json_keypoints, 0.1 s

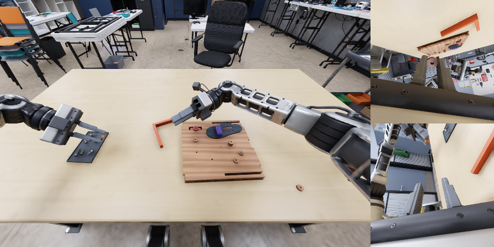R 431 31 910, -43 86 -26, 51 -1 -86, 36. L 383 278 888, -1 -84 -55, 86 -28 42, 19. Base. Head 0 47. Camera 120 0 1228, 68 0 -73, 0 -100 0
{"right": {"points": [482.8, -72.9, 941.7, 416.9, 31.0, 934.4, 445.3, 30.5, 886.1]}, "left": {"points": [383.7, 378.7, 953.6, 399.7, 272.9, 895.9, 365.9, 284.0, 879.5]}, "base": [0.0, 0.0, 0.000], "head": [0.000, 0.818]}

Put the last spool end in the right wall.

{"right": {"points": [482.5, -71.9, 941.1, 416.8, 32.2, 934.9, 445.1, 32.1, 886.5]}, "left": {"points": [399.6, 341.2, 945.4, 414.2, 227.7, 905.6, 385.4, 234.3, 890.3]}, "base": [-0.2, 0.0, 0.000]}
